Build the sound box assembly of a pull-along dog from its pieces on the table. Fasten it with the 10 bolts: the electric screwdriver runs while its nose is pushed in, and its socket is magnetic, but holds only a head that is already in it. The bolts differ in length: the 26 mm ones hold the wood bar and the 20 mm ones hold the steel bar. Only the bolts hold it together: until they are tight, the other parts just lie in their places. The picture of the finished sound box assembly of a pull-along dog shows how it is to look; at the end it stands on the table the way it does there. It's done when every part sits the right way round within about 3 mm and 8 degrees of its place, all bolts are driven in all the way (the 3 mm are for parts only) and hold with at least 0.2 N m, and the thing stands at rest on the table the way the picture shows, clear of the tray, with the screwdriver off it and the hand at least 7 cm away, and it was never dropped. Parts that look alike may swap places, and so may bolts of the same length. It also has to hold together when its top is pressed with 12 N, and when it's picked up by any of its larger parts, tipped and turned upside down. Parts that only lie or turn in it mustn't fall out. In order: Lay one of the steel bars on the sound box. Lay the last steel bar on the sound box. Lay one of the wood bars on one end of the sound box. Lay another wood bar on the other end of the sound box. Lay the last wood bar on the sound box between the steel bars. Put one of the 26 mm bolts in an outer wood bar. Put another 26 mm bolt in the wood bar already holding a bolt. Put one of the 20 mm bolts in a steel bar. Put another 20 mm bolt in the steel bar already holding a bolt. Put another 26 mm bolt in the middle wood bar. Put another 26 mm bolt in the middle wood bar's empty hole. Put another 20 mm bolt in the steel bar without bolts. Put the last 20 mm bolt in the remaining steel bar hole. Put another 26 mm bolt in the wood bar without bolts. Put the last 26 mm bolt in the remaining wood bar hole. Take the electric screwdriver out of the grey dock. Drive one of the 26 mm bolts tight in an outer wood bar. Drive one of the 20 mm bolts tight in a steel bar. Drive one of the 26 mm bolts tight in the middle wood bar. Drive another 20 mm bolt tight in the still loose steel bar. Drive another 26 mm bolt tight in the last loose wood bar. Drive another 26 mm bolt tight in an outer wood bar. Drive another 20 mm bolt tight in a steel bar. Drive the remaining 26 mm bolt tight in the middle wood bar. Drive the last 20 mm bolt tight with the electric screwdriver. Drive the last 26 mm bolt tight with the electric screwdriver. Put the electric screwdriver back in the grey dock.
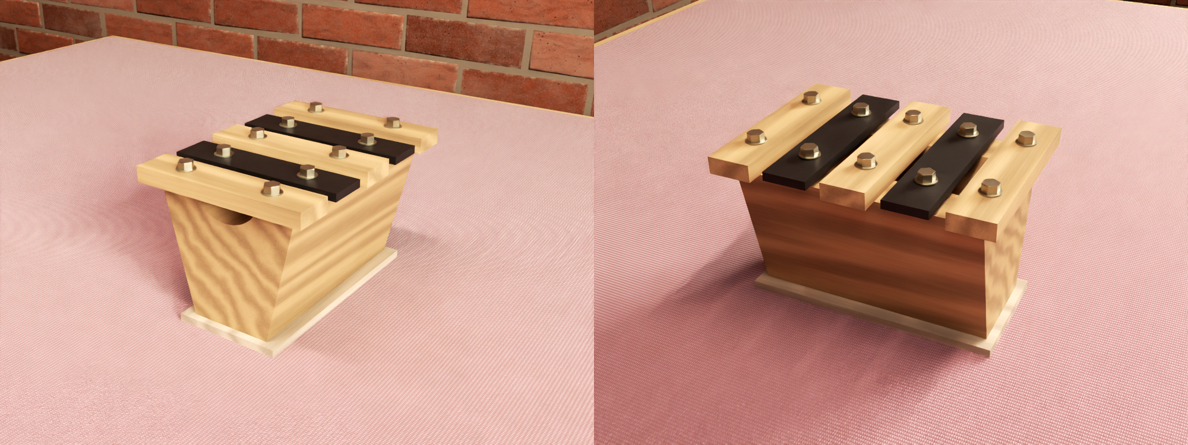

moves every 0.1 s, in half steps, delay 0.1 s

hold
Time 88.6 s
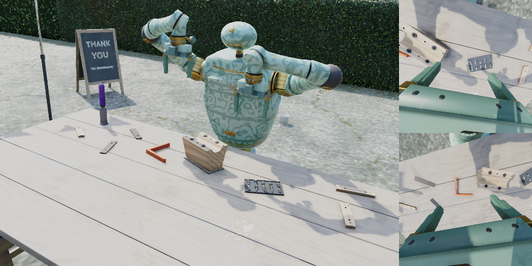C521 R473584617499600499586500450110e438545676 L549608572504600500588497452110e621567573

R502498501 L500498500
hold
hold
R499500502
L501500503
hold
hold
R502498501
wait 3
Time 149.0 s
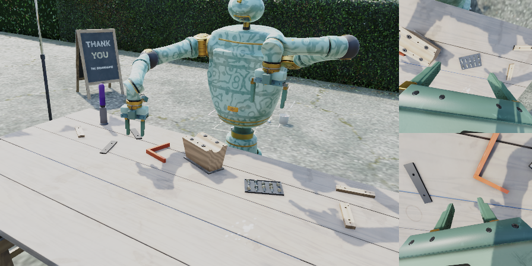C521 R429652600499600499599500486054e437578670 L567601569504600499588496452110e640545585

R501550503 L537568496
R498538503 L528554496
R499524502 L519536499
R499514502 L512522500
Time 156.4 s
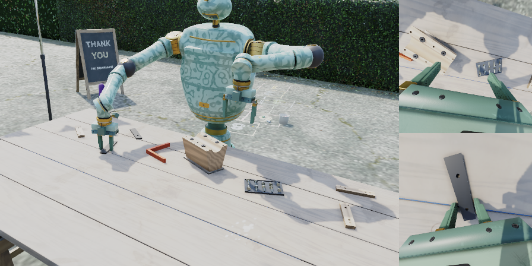C521 R392674613499600499599500486039e406589678 L539617579504600499588496452110e609552599

R502500501500498500469
hold
hold
hold
R500500500500500500490
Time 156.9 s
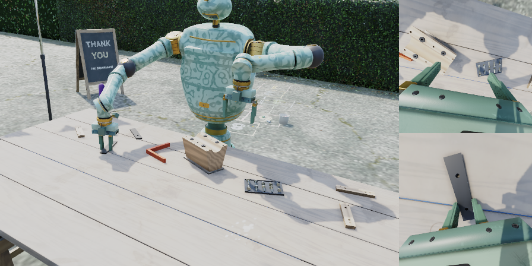C521 R392674612499600499599500487030e406589678 L539617579504600499588496452110e609552599

R500500500500500500490
R500500500498500499490
hold
hold
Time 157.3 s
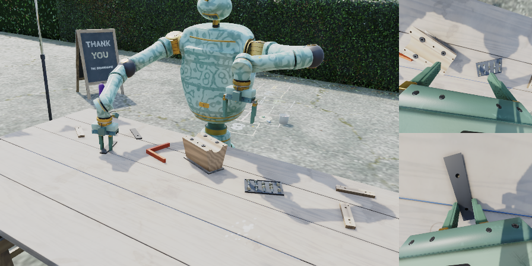C521 R392674612500600499599500486030e406589678 L539617579504600499588496452110e609552599

hold
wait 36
R499496502 L500496500
R499492502 L499490502
R502480501 L496482502501500503500
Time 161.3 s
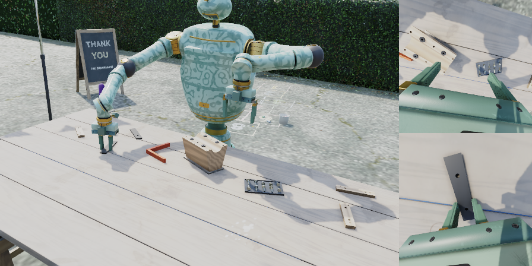C521 R392674612500600498599500487030e406589678 L539616579504600499588496452110e609552599

R509466501498502496500 L493476505503502506500
R520452498494502487500 L482474508506504513500
R535444495489500480500 L467474513510506522500
R551438493485500470500 L449480519517508531500
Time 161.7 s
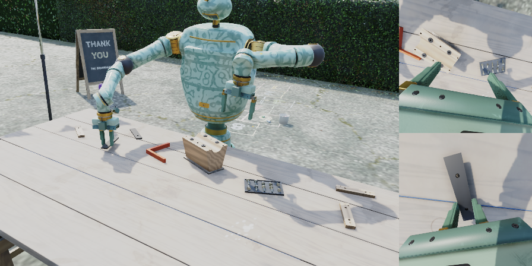C521 R396665612507599493599492486030e401585683 L534611580494600504586507450110e610551599

R568434491480500463500 L436488525522510541500
R578430490475500455500 L426494528523512548484
R582426490474500450500e476496544 L421494528522512553500
R582422490474500450500 L417494530523510555476
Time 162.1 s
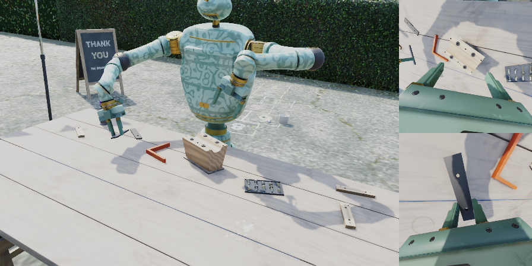C521 R412652609536590477591461490030e395584692 L519608586464591521574541447094e610556599

R586418488474502450500 L416496532523510555500
R588420489472500449500 L419498531520510556482
R584420491472500449500 L421496528520508556500
R581420492472500449500 L422496526519508558500
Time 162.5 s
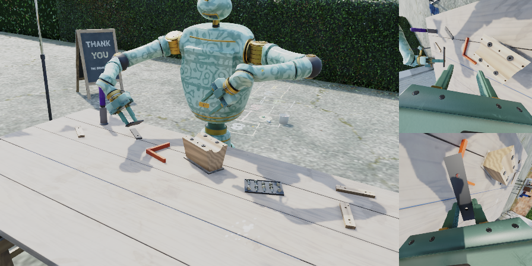C521 R431635607564567461572431500030e393587700 L502607592435566537548574452054e608565597

R582418488473500447500 L423494524519506558500
R583418486473500447500 L425494525519504558500e468594500
R580418489474500450500 L427494526519504555500e460612509
R577422492474500453500e529558506 L429494526515502550500e453616517
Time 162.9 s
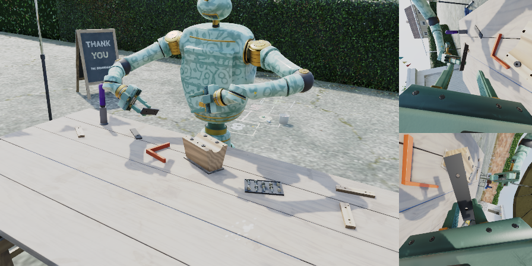C521 R447620604581536453547412513030e395593702 L488606597419535547516590460054e603577596

R567432493478500459500e541570501 L434490526512500542500e450606522
R558448492483500467500e547570495 L444492525511500532500
R547460491486500476500e546556490 L457496519507500523500e459566522
R536472491491500483500 L470498515e470548520
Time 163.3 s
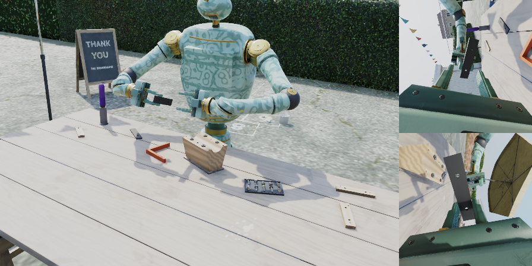C521 R462606601586504450520406527030e405609702 L475604602413506550489594469054e591601601

R521486492 L483500509
R510494494499500497500 L491498507
L495500504502500501500
R502498501 L499498502
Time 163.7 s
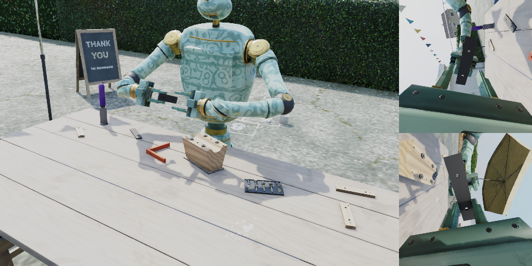C521 R465604600586500449517406529030e407610700 L472604603413505549487594469054e588604602

hold
L502498501
hold
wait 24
L496500502e495508504
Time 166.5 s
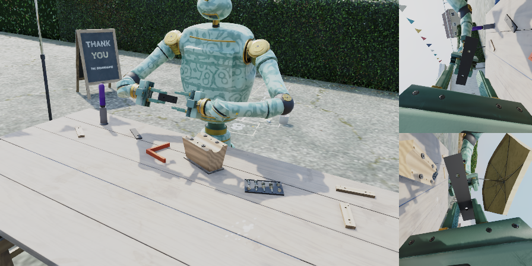C521 R465604600586500450517406529030e407610700 L472604603413504550487594470054e588604602

L491500507
L483498513499500502500e484520507
L475496518e477526512
L473498519
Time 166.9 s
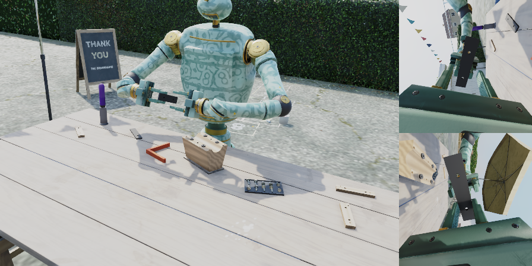C521 R465605600586500450517406529030e407611700 L469604605413504550486594469054e585608604

L475498515e477516507
L482500510
L490500506e490514508
L495498504
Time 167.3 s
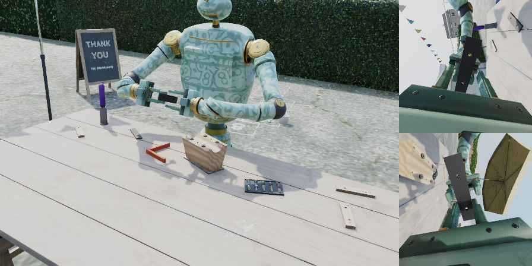C521 R465604600586500450517406529030e407611700 L465604607413504550486594469054e581611605

hold
hold
L502500501500500500480
hold
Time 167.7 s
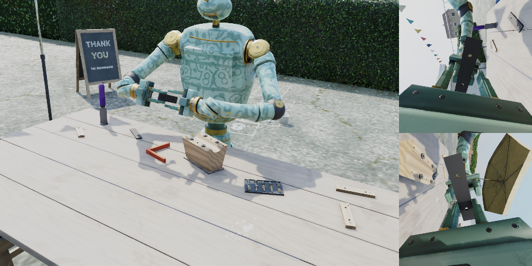C521 R465604600586500450517406529030e407611700 L464604607413504550486594469040e581611605

hold
hold
L502498501500500500466
hold
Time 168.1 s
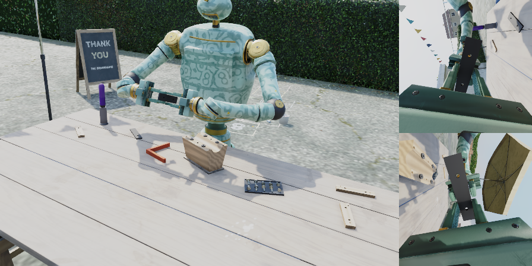C521 R465604600586500450517406529030e407611700 L464604607413504550486594469030e581611605

hold
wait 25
R499500502498500499518
hold
hold
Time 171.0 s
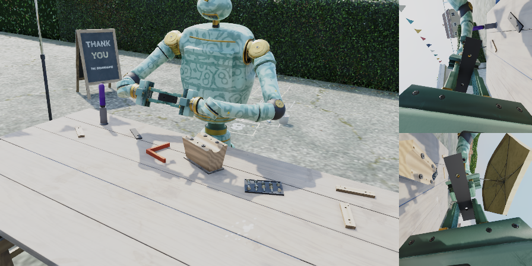C521 R465604600586500450517406529044e407611700 L464604607413504550487594469030e581611605

R502498501
hold
L499498502
hold
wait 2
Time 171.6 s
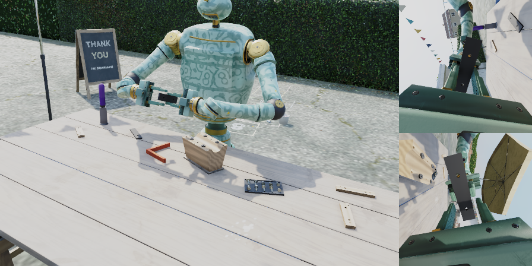C521 R465604600586499450516406529048e407611700 L464604607413504550487594469030e581611605

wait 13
L503498499
R495498504 L505498499
R490498508 L512500495
R483500513502502501500 L521502492498500496500
R476500516502502504500 L530508488493500491500
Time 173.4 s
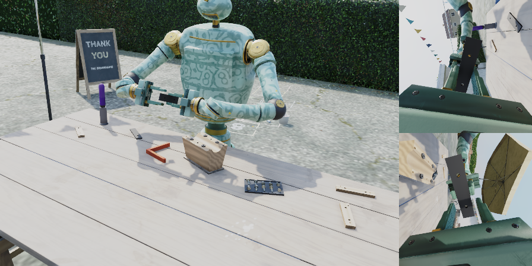C521 R463604601586500449517406529048e406611702 L467604606413505550488594469030e583610605

R466500522503502511500 L538514483490500485500
R459498530506502517500 L543520479486500476500
R454498538511504525500 L546526476479500465500
R452500546513504533500 L549532475476500458500
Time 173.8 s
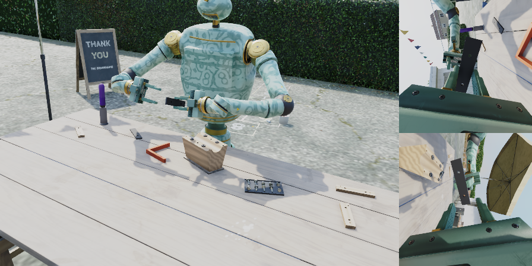C521 R455605606585510448526407525048e402607706 L474608602415521548500592461030e589605603

R449502547514506539500 L551534477472502456500
R448502549516506544500 L551536477472502453500
R446498549517506547500 L549536475472500453500
R445498551518506548500 L548534473472500453500
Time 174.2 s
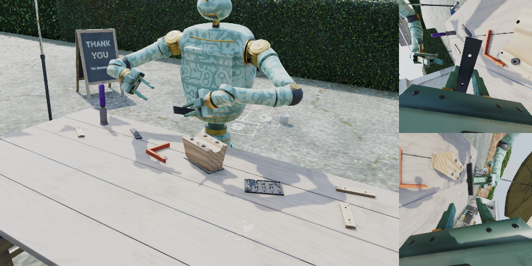C521 R442605618573543447557419512048e390590718 L486617597430560539532575442030e595589596

R444498553518508548500 L548534473471502451500
R443498554518508548500 L550534474471502451500
R443494554518508548500 L551532472473502452500
R443492554517508547500 L552530470473502452500
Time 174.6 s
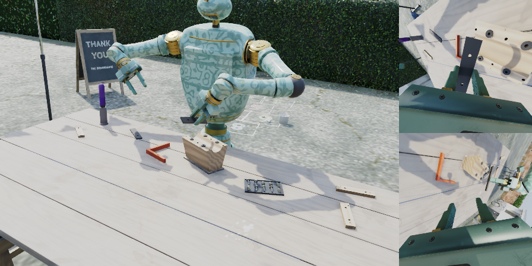C521 R429605629549571450582442498048e386577726 L496625591457587524553546429030e593580593

R442494556517508547500 L554530471473502452500
R438494559518506548500 L553530473472502453500
R438490559517506550500 L547530474476502458500
R440488555516508549500 L541532478479502465500
